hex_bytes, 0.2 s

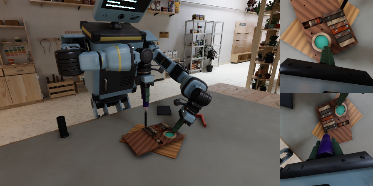R 18 269 734, 2 100 1, 38 0 -92, 34. L 162 429 693, -53 84 6, 12 1 99, 0. Base. Camera 472, -1 31 95, 100 3 0

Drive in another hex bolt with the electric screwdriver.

800800800800800800D0F800800800800800800FF8800800800
